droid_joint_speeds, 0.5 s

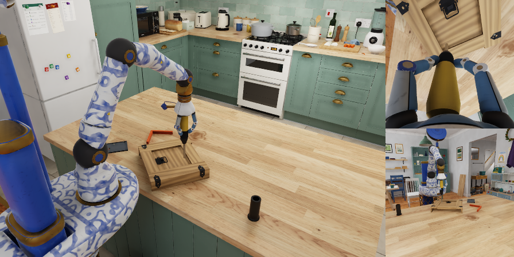R joints 8 23 2 102 1 55 -9, 511 -48 224, 2 2 -100, 100 4 2, 29, tips 0 -31 146, 13 9 146, -19 7 146. Torso joints 533. Base. Camera -384 -743 868, 71 51 -49, 59 -81 0

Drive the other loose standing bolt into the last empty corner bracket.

[-0.43, -0.05, 0.11, 0.08, -0.05, -0.05, 0.56, 0.90, 0.000, 0.000, 0.000, 0.002, -0.002, 0.000, 0.002, 0.002, 0.000, 0.000, 0.000, 0.000, 0.000]
